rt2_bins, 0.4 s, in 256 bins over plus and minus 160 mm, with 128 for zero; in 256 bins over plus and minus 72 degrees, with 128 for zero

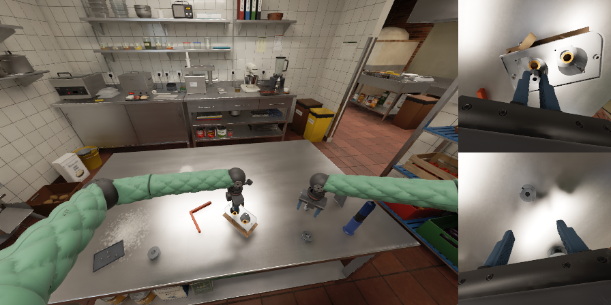R 567 -477 821, 0 0 -100, -64 -77 0, 72. L 623 -106 846, 0 0 -100, -98 -20 0, 17. Camera 150 -17 1531, 81 -10 -58, -13 -99 0

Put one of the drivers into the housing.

0 128 128 128 128 128 128 88 128 127 120 129 127 128 255
